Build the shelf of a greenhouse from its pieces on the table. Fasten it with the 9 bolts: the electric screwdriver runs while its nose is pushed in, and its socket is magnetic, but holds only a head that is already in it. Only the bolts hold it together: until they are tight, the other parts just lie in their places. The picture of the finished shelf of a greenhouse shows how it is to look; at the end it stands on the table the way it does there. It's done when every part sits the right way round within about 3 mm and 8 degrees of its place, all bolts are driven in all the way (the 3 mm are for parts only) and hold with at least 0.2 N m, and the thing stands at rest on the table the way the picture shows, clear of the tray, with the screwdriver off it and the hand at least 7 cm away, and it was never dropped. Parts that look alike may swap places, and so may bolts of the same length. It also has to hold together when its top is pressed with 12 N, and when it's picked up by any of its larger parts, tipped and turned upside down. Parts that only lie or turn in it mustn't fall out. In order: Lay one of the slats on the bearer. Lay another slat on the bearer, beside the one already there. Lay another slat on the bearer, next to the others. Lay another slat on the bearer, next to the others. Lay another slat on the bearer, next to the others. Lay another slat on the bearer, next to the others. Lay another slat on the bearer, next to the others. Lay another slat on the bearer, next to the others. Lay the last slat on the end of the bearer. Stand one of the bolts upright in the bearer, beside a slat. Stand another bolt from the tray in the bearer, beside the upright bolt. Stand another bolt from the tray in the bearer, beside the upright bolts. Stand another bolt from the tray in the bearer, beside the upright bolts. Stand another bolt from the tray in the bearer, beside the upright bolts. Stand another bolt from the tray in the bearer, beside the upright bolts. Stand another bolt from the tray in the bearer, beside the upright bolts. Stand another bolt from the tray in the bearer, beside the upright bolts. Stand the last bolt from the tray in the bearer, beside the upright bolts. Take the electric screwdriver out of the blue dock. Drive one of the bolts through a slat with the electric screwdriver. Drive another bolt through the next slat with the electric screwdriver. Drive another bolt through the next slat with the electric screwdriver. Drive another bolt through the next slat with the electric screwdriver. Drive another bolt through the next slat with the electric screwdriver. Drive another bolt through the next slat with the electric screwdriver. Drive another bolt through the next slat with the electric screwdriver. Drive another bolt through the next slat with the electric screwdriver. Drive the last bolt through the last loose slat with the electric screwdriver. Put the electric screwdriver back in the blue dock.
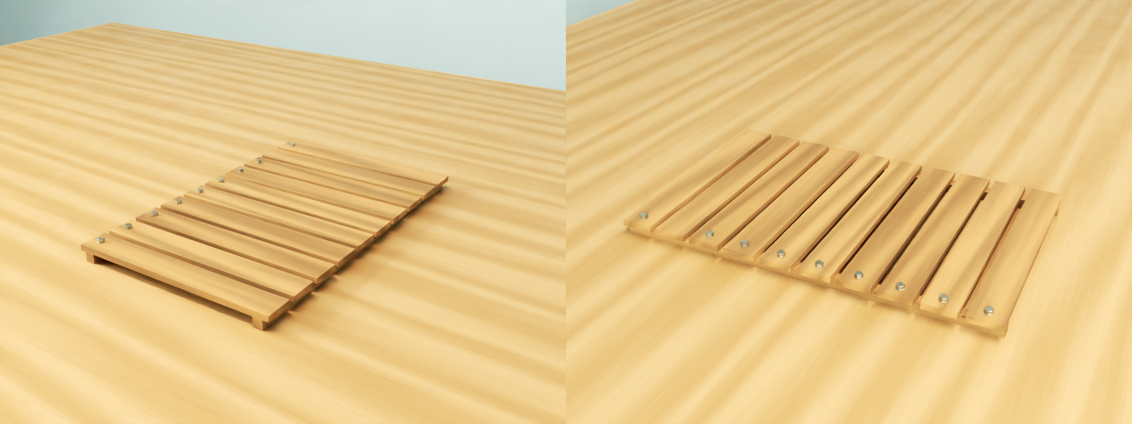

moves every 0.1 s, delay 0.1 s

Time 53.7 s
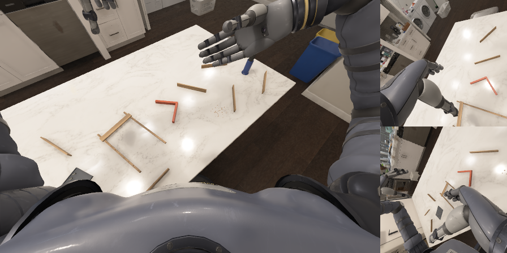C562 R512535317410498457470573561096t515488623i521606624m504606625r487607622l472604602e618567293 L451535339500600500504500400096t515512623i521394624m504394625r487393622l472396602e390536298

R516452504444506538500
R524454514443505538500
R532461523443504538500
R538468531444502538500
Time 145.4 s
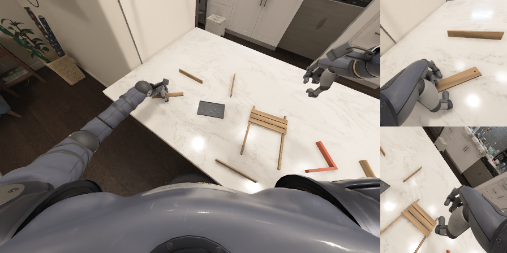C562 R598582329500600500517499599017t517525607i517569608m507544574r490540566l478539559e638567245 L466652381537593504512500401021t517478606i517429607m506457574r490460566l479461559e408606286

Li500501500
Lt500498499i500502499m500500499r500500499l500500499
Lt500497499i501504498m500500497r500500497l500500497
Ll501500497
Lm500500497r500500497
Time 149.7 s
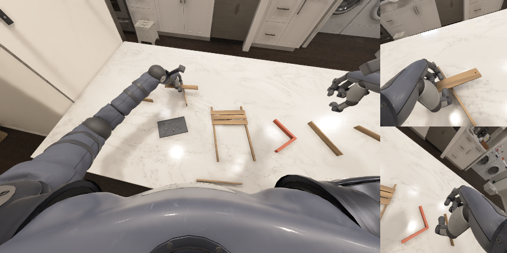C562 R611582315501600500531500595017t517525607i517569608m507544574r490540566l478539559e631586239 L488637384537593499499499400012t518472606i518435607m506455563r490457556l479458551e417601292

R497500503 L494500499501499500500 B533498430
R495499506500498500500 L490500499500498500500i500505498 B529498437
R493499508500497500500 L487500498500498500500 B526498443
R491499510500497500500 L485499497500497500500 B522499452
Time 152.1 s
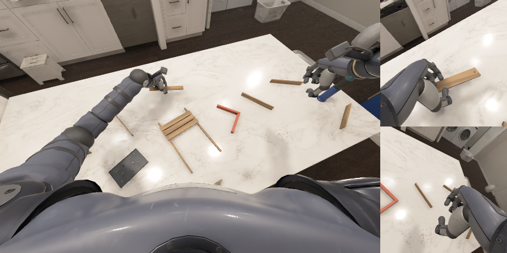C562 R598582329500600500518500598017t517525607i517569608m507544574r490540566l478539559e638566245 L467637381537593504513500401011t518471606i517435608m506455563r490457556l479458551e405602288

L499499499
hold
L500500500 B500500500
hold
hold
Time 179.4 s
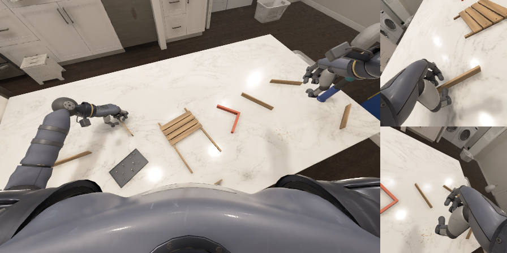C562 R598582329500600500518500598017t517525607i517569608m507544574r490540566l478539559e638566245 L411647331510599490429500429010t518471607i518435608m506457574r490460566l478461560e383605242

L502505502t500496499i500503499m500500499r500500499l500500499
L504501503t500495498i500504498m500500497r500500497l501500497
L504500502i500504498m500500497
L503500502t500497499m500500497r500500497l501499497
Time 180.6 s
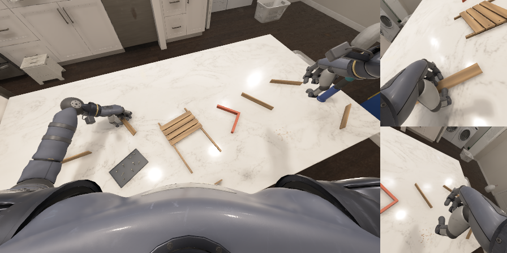C562 R598582329500600500518500598017t517525607i517569608m507544574r490540566l478539559e638566245 L414651333518597482429500430013t517473606i517433607m506457571r490460564l479461558e386607249

L501505501494500493500i499496500r500500502l500500501
L501505500495501495500l500500501
Li500499500
hold
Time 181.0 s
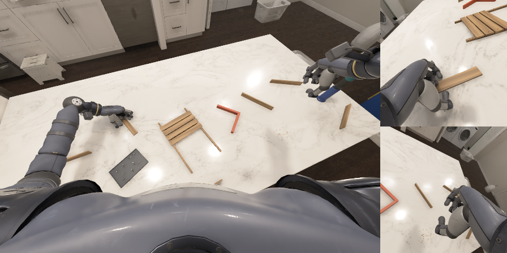C562 R598582329500600500518500598017t517525607i517569608m507544574r490540566l478539559e638566245 L414652333526593474429501430021t517478606i517428607m506457574r490460566l479461559e387608253

Lt499501501
hold
Lt499501502i500498501
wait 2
Lt500496501i500504501
Lt500495500i500505500
Lt501490500i501510500
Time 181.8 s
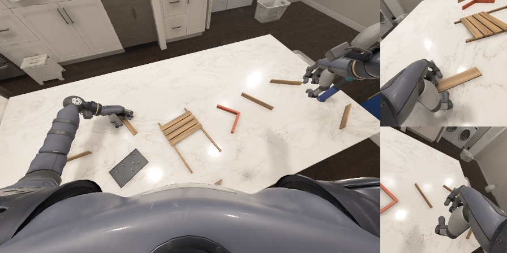C562 R598582329500600500518500598017t517525607i517569608m507544574r490540566l478539559e638566246 L414652333526593474428500430020t517478607i517429608m506457574r490460566l479461560e387607253

Lt499499499i500501499
L500503500t499497499i500502498m500500498r500499498l500500498
Lt499498499i500502498m500500497r500500497l501500497
Lm500500497
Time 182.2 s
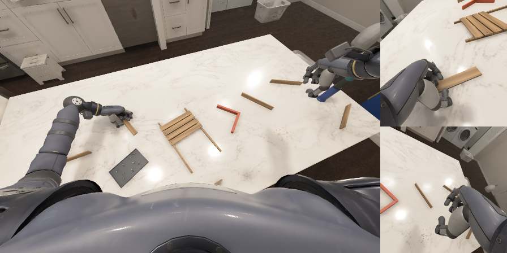C562 R598582329500600500518500598017t517525607i517569608m507544574r490540566l478539559e638566245 L414652333526593473428500430013t518473605i517433607m506457574r490460566l479461559e387608253

Lt499497500i500502500m500500497r500500497l501499497
Lt499496500i500503500m500500497r500500497
Li501504499m500500497r500500497l500500498
Lt500495499i501505499m500500497r500500497l500500498
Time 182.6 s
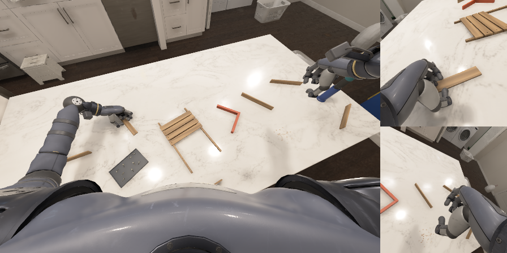C562 R598582329500600500518500598017t517525607i517569608m507544574r490540566l478539559e638566246 L414652333526593473428500430011t518472606i518434607m506457569r490460561l479460555e387607253

Lm500500497l500500498
Lm500500497r500499498l500499498
Lm500500497r499499498l500499498
L500501500m500499498
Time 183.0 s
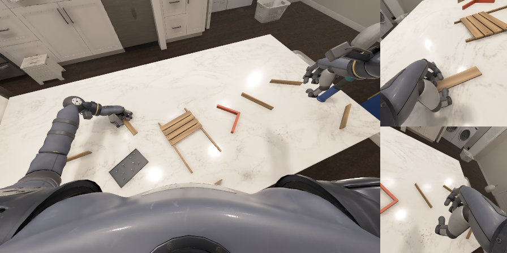C562 R598582329500600500518500598017t517525607i517569608m507544574r490540566l478539559e638566246 L414652333526593474428500430011t518472606i518435607m507457566r491460559l479460553e387607253

L500499500m500499498r500499498l500499499
L500491500m500499499l500499499
L500482500m500499499r500498499
L499472500
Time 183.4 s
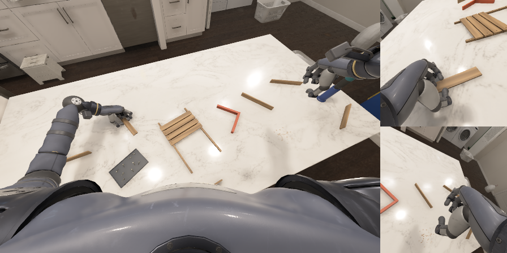C562 R598582329500600500518500598017t517525607i517569608m507544574r490540566l479539559e638566245 L414651333526593473428500430012t518472606i518435607m507456563r490459556l478458551e387607253

L499467500
L499473500
L500484499
L500493500t500494498i501506498
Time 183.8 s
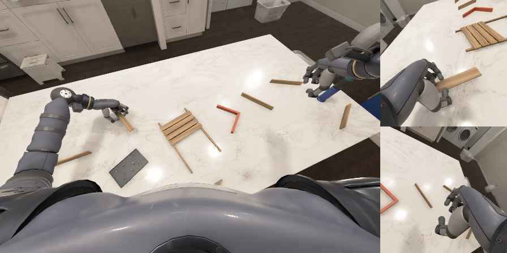C562 R598582329500600500518500598017t517525607i517569608m507544574r490540566l478539559e638566245 L414638333526593474429500430012t518472606i518435607m506455563r490457556l478458551e384603253

hold
hold
hold
hold
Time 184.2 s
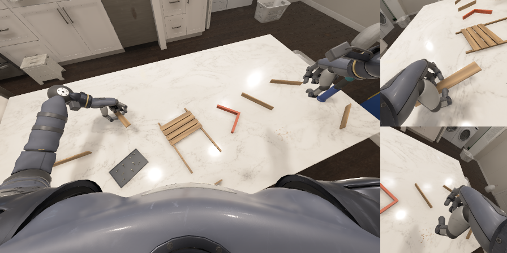C562 R598582329500600500518500598017t517525607i517569608m507544574r490540566l478539559e638566245 L414637333526593474429500430012t518472607i518435608m506455563r490457556l478458551e384603253

hold
hold
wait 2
L500503500
L501508500
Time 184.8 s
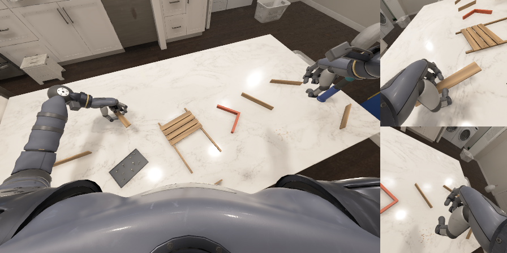C562 R598582329500600500518500598017t517525607i517569608m507544574r490540566l478539559e638566245 L414637333526593474429500430012t518472607i518435608m506455563r490457556l478458551e384603253

L501515500
L500521500
L500523500
L500522500
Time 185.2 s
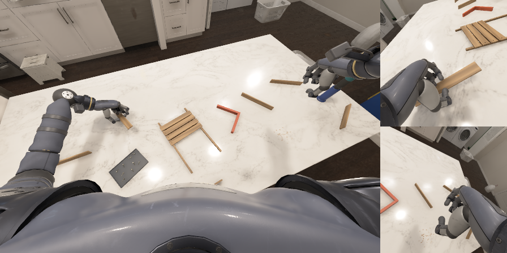C562 R598582329500600500518500598017t517525607i517569608m507544574r490540566l478539559e638566245 L414643333526593474429500430012t518472607i518435608m506455563r490457556l478458551e385605253

L500519500t501494497
L500515499
L499509499
hold
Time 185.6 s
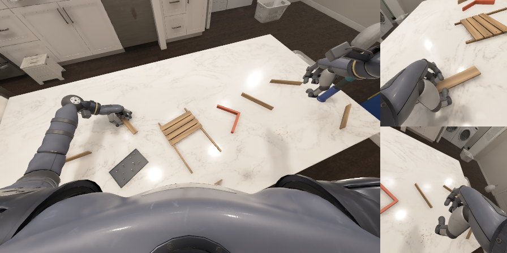C562 R598582329500600500518500598017t517525607i517569608m507544574r490540566l478539559e638566245 L414651333527593473428500430012t518472606i518435608m506455563r490457556l478458551e387607253

L499502500500499501500t500494498
hold
hold
Lt500497499i500503499
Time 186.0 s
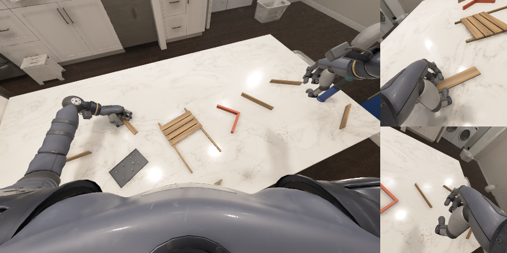C562 R598582329500600500518500598017t517525607i517569608m507544574r490540566l478539559e638566246 L414651333526593474429500430012t518471606i518435607m506455563r490457556l478458551e387607253

Lt500499500i500501500
Lt500502500i500499500
Lt500503500i500497500
Lt500505500i500495500
Lt499506501i499493501m500501502r500501502l500501501
L500500500t499504500m500501506r500500504l500502504
Lt498503500i499497500m500502507r500501504l501503504
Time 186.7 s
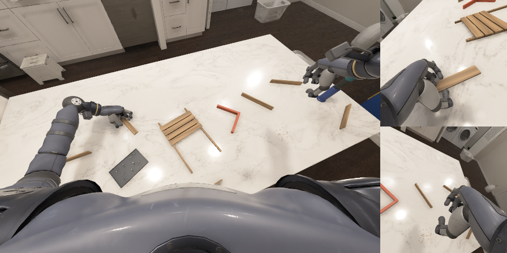C562 R598582329500600500518500598017t517525607i517569608m507544574r490540566l478539559e638566245 L414652333526593474429500430019t518476606i518430607m506455563r490458556l478458551e387607253

Lt498502500i499499500m500501507r500502507l501501505
Lm500500506
Lr500501504l500500503
Lt499501500r500500502
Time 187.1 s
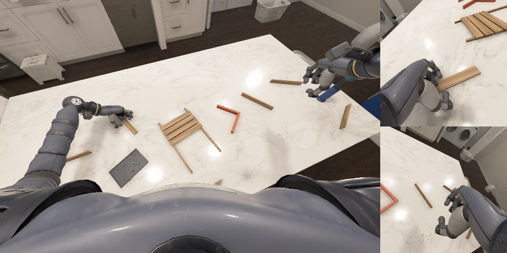C562 R598582329500600500518500598017t517525607i517569608m507544574r490540566l478539559e638566245 L414652333526593474429500430022t517479606i517427607m506457572r490460564l479461557e387607253

Ll500500502
L500498500
L500490500
L500484500t500499500
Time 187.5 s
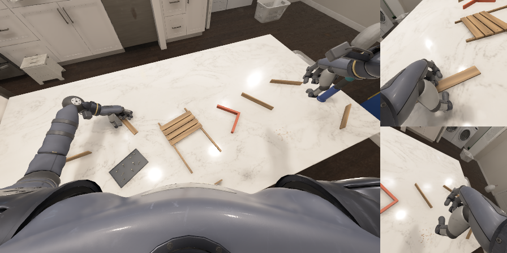C562 R598582329500600500518500598017t517525607i517569608m507544574r490540566l478539559e638566245 L414651333526593474429500430023t516480606i517427607m506456574r490460566l479461559e387607252

L500482500
L501485499
hold
L500498500
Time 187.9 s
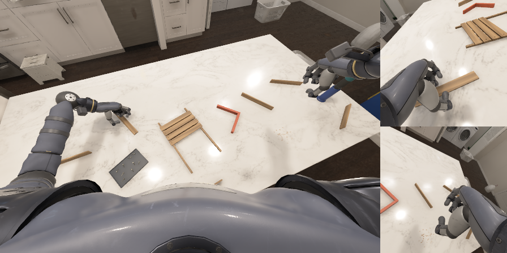C562 R598582329500600500518500598017t517525607i517569608m507544574r490540566l478539559e638566245 L414644333526593474429500430022t516479606i517427607m506456574r490460566l479461559e385605252

hold
hold
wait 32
L500498500
L500497500
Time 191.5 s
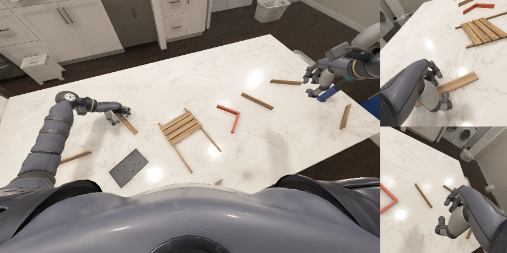C562 R598582329500600500518500598017t517525607i517569608m507544574r490540566l478539559e638566245 L414644333526593474429500430022t516479606i517427607m506456574r490460566l479461559e385605252

L499497500500499500500
L499498500500498500500
L500499500500498500500
L500501500500498500500
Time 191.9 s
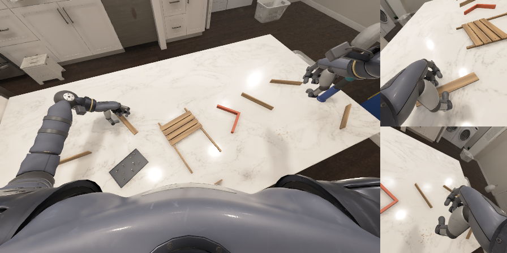C562 R598582329500600500518500598017t517525607i517569608m507544574r490540566l478539559e638566245 L414643333526593474430500428022t516479606i517427607m506456574r490460566l479461559e385605252

L500503500
L500504500
L500503500
hold
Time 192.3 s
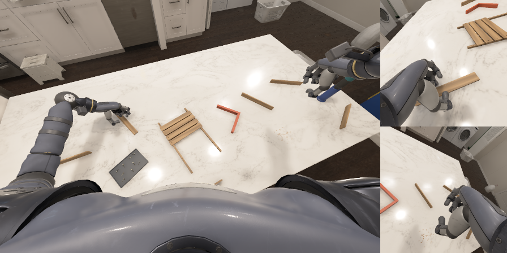C562 R598582329500600500518500598017t517525607i517569608m507544574r490540566l478539559e638566245 L414645333527593475431500427022t516479606i517427607m506456574r490460566l479461559e385605252

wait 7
L500504500
L500509500
L500514500
L499518501
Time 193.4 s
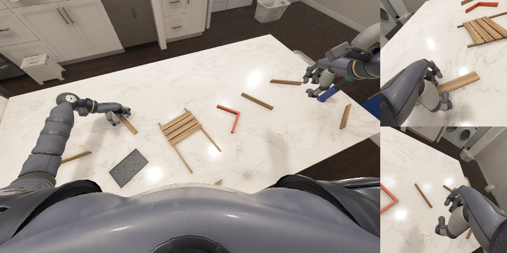C562 R598582329500600500518500598017t517525607i517569608m507544574r490540566l478539559e638566245 L414647333527593475431500427022t516479606i517427607m506456574r490460566l479461559e386606252

L499516501
L500510500
hold
hold
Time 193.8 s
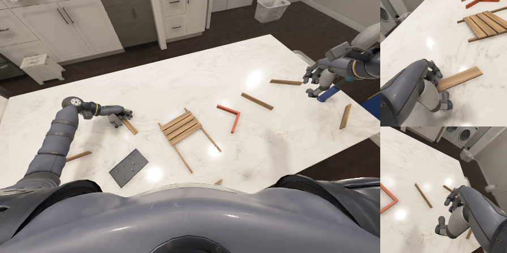C562 R598582329500600500518500598017t517525607i517569608m507544574r490540566l478539559e638566245 L414652334527593475431500427022t517479606i517427607m506456574r490460566l479461559e387607252

Lt500500501
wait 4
Lt500500501i499500501
Lt500495501i500505501
hold
Lt501490500i501508500
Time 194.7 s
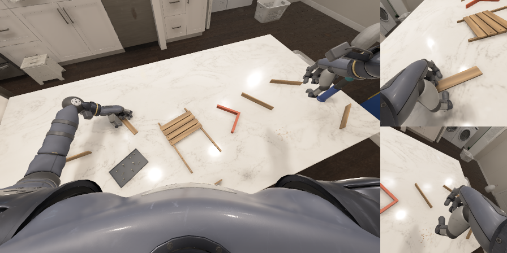C562 R598582329500600500518500598017t517525607i517569608m507544574r490540566l478539559e638566245 L414652334527593475431500427021t517478606i517428608m506456574r490460566l479461559e387607252

Lt500498499i500502499
Lt500496499i501503498m500500497r500500497l500500497
Lt500497499i501503498l501500497
Lm500500497r500500497
